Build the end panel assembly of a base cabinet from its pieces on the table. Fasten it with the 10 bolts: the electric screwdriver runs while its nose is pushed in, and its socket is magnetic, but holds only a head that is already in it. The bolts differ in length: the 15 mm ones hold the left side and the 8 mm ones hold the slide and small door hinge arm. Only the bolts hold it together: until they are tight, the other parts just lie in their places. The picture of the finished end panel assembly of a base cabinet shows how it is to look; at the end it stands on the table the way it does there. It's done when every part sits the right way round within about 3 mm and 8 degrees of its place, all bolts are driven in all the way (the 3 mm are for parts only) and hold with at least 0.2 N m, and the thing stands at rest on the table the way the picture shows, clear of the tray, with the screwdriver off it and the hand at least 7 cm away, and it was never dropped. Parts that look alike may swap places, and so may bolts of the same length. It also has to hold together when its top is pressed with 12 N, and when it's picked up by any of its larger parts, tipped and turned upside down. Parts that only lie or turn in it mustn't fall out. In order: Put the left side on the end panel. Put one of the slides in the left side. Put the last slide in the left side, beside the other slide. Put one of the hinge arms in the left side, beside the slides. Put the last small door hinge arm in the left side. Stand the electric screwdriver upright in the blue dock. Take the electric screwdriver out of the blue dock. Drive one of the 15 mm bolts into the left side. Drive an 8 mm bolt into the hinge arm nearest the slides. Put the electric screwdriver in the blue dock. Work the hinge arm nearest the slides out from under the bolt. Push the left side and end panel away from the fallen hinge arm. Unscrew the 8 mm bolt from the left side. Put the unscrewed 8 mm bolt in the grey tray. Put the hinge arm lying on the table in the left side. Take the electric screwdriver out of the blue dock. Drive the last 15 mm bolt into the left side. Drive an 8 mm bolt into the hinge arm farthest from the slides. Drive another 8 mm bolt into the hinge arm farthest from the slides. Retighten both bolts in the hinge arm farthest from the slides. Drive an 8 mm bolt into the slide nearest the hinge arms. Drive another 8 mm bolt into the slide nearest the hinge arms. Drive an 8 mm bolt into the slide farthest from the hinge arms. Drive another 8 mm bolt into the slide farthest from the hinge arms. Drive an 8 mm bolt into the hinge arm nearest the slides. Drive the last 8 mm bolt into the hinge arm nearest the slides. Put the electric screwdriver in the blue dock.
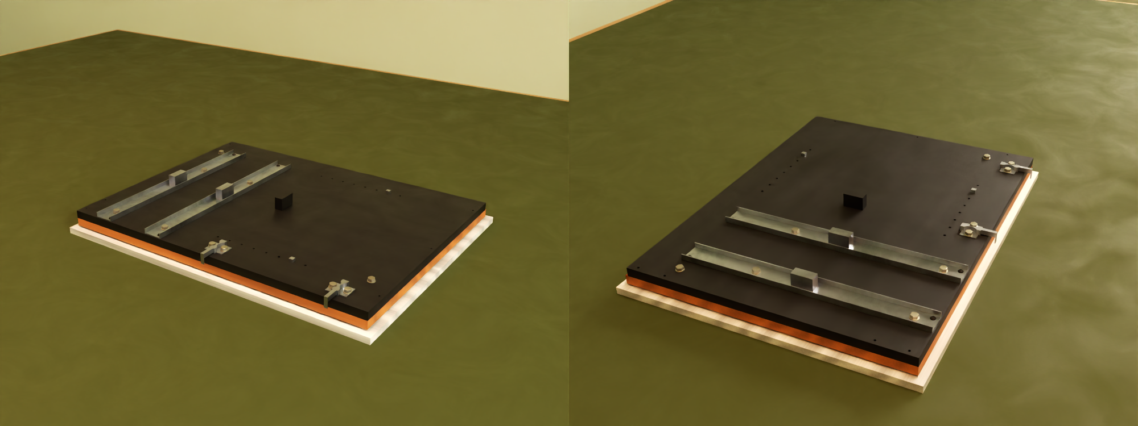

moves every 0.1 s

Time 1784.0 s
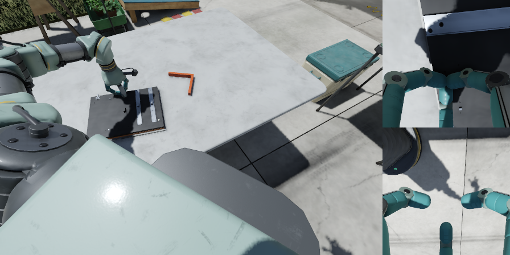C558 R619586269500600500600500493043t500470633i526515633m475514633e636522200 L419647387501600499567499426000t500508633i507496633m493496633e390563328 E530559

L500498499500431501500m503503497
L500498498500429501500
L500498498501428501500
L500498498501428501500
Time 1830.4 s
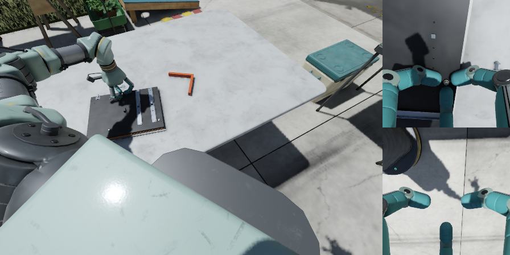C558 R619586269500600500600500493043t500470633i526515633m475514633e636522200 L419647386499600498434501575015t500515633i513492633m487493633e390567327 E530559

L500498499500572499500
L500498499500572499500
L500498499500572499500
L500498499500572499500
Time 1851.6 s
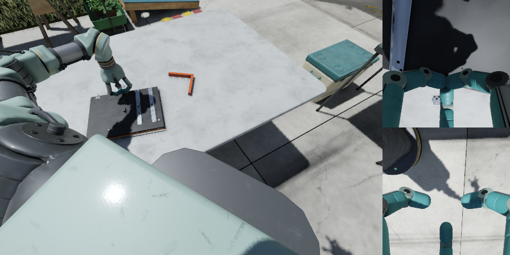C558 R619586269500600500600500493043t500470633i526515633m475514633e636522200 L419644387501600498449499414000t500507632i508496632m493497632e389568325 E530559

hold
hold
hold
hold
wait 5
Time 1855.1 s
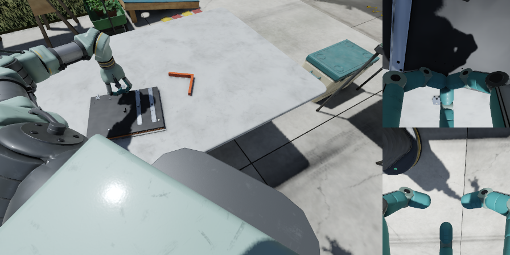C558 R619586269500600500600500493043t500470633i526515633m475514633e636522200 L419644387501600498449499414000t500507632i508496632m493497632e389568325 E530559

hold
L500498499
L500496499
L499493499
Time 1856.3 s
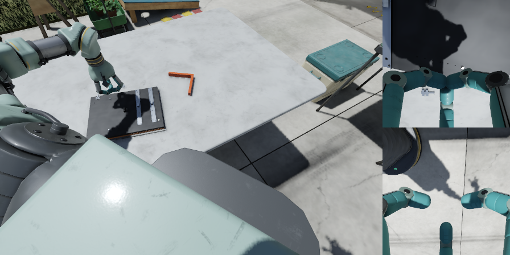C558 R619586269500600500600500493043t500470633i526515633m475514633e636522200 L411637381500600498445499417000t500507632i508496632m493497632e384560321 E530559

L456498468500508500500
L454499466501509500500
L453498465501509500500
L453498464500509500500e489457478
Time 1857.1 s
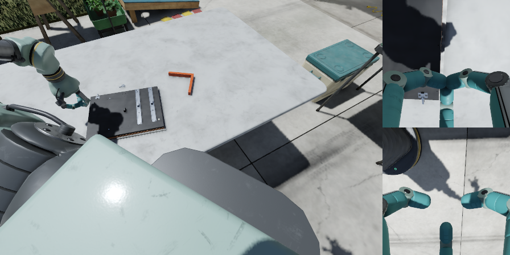C558 R619585269500600500600500493043t500470633i526515633m475514633e636522201 L385636362500600499431499428000t500507632i508497632m493497632e376534308 E530559

L453498466500509500500
L453498466500509500500
L452498465500509500500
L452498463500509500500
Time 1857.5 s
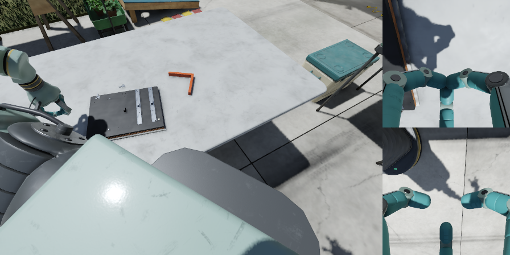C558 R619585270500600500600500493043t500470633i526515633m475514633e636522201 L371636352500600499424499435000t500507632i508496632m493497632e374528302 E530559

L453499463501509500500
L453499463501509500500e491497478
L453500462500509500500
L453500462500510501500
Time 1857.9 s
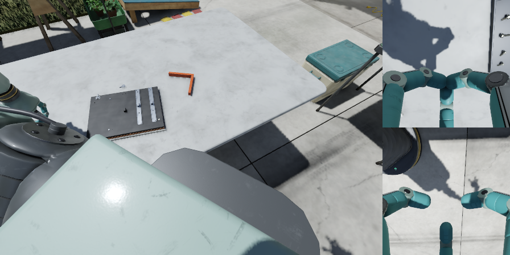C558 R619585270500600500600500493043t500470633i526515633m475514633e636522201 L357637341501600500418500442000t500507632i508496632m493497632e372527296 E530559

L454500463500510501500
L454500465500510501500
L453498465500509500500
L454498466500509500500
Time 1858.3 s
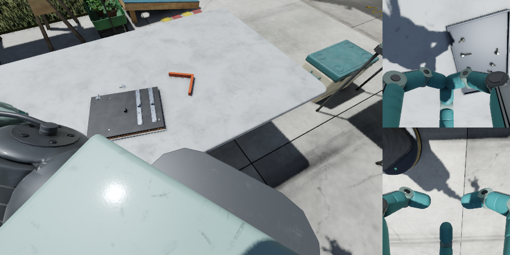C558 R619586270500600500600500493043t500470633i526515633m475514633e636522201 L341638329500600499412500452000t500507632i508496632m493497632e370528290 E530559

L457499468500508500500e492515480
L463503472500508500500
L470507477500506500500
L478512483500505500500
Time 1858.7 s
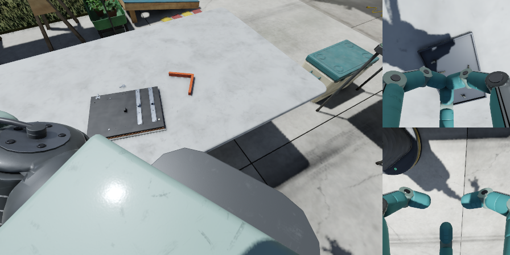C558 R620585270500600500600500493043t500470633i526515633m475514633e637522201 L330639321501600500409500459000t500507632i508496632m493497632e367533285 E530559

L486516489
L493518494
L497517496
L499513497
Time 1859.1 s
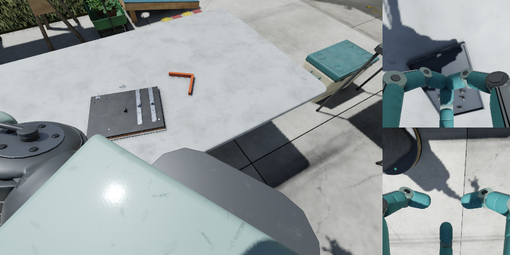C558 R620585270500600500600500493043t500470633i526515633m475514633e637522201 L327644319501600500408501460000t500507632i508496632m493497632e367538285 E530559

L500510498
L500506499
hold
hold
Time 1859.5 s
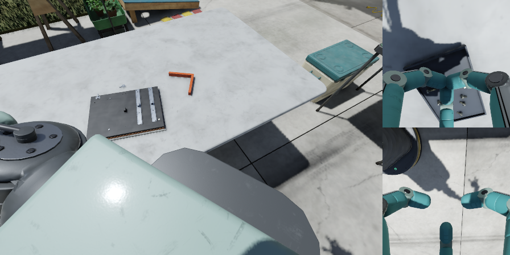C558 R620585270500600500600500493043t500470633i526515633m475514633e636522201 L327647319501600499408500460000t500507632i508496632m493497632e367540286 E530559

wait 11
L500499499
hold
hold
hold
hold
hold
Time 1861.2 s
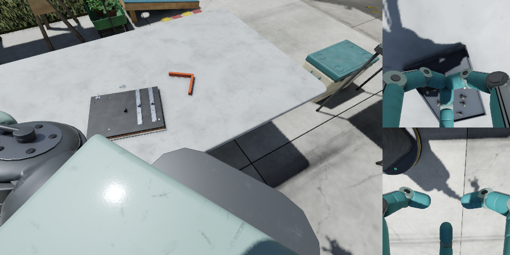C558 R620585270500600500600500493043t500470633i526515633m475514633e636522201 L327647319501600499408500460000t500507632i508496632m493497632e367541286 E530559

hold
L501500499
L501502499
L501504499
L500506498
L500506498
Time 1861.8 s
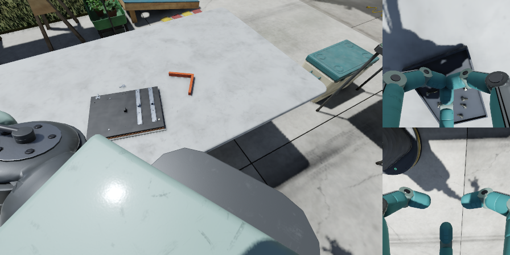C558 R620585270500600500600500493043t500470633i526515633m475514633e636522201 L327648319501600500408500460000t500507632i508496632m493497632e367542286 E530559

L500506498
L500505500
L500503500
L500502501
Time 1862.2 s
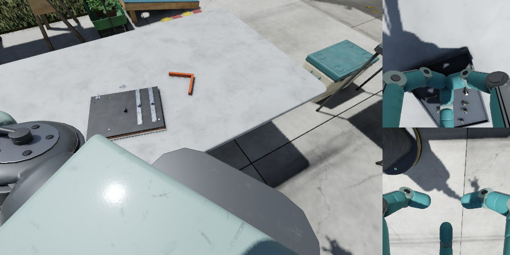C558 R620585270500600500600500493043t500470633i526515633m475514633e636522201 L327650319501600499408500461000t500507632i508496632m493497632e367543287 E530559

L501501501
L501501501
L501502502
L500499499
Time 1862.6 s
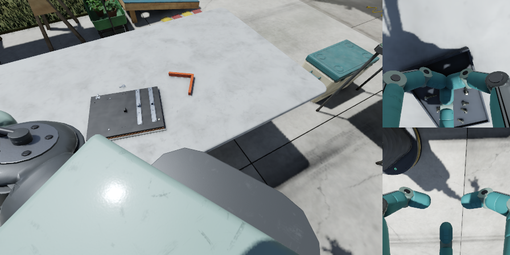C558 R620585270500600500600500493043t500470633i526515633m475514633e636522201 L327650320500600500408500460000t500507632i508497631m493497632e367544288 E530559

L500499498
hold
hold
hold
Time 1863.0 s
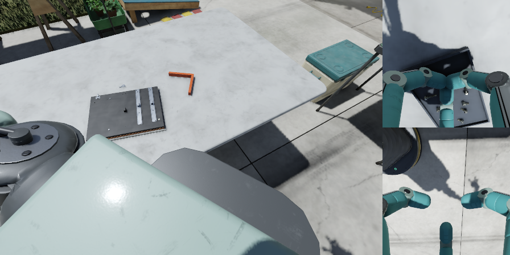C558 R620585270500600500600500493043t500470633i526515633m475514633e636522201 L327650320501600500408500460000t500507632i508496632m493497632e367544288 E530559

hold
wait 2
Lt500498499i499501500m502501499
Lt500499500i499500500m501500500
Lt500501500i501499500m499499500
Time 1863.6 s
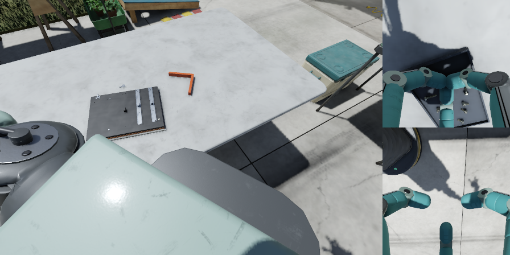C558 R620585270500600500600500493043t500470633i526515633m475514633e636522201 L327650320501600499408500460000t500507632i508496632m493497632e367544288 E530559

Lt500503500i502499500m497499500
Lt500505500i504498500m496498500
L501499499t500506500i505497500m495497500
Lt500505500i506496501
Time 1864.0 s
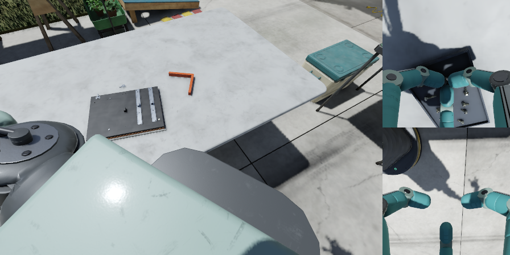C558 R620585270500600500600500493043t500470633i526515633m475514633e636522201 L327651319501600499408500460009t500513632i512494631m489495632e367544288 E530559

Li503498501m497498501
Li501499501
Lm499499501
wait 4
L500498499
hold
L500496499t500502500i501499500m498499500
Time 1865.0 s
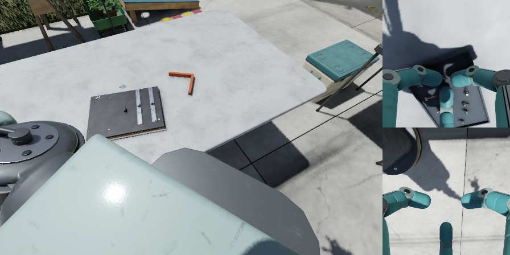C558 R620585270500600500600500493043t500470633i526515633m475514633e636522201 L327650319501600499408500460014t500515632i514493632m487493633e367543287 E530559

L500495499
L500493499t500506501i505497500m495497500
L500491499
L500488498t500506500i505497500m495497500
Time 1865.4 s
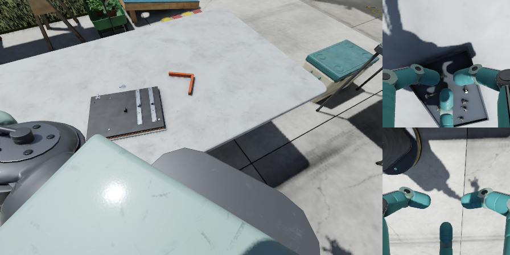C558 R620585270500600500600500493043t500470633i526515633m475514633e636522201 L327649319501600499408500460022t500520633i517491632m483491633e367542287 E530559

L500487499t500506500i505497500m494496500
L500486499i504497500
L501486500t500507500i507496500m493496500
L501487499
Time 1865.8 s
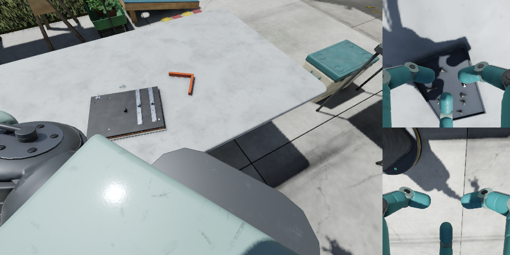C558 R620585270500600500600500493043t500470633i526515633m475514633e636522201 L327646319500600499408500460033t500525633i521488632m478487633e367540286 E530559

L501487499
L500489499
L500491499
hold
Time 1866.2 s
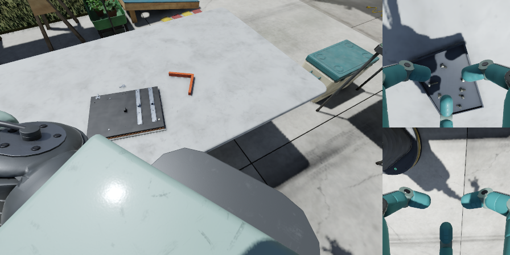C558 R620585270500600500600500493043t500470633i526515633m475514633e636522201 L327642320500600500408500460044t500530633i526485633m474485633e367537285 E530559

L500496499
hold
hold
L501498499
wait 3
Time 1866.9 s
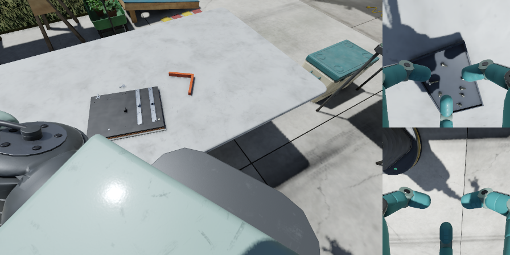C558 R620585270500600500600500493043t500470633i526515633m475514633e636522201 L327642320501600499408500460044t500530633i526485633m474485633e367536285 E530559

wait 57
L501498499501501500500
L503498501501504500500
L506498505501509500500
L512497511500516500500
L518497517500524500500
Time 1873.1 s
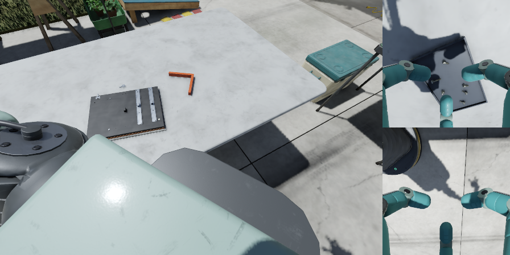C558 R620585270500600500600500493043t500470633i526515633m475514633e636522201 L328642321500600500406500465044t500530633i526485633m474485633e367536285 E530559

L525496523500534500500
L529495528500541500500
L533495531500547500500
L535496533500550500500e503500511
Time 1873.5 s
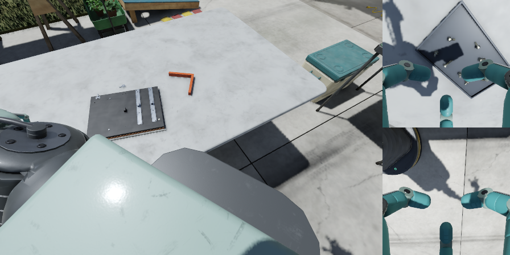C558 R620585270500600500600500493043t500470633i526515633m475514633e636522201 L335641328500600500400500499044t500530633i526485633m474485633e368534288 E530559

L536496534500551500500
L536496535500552500500
L535496535501552500500
L536496535501552500500
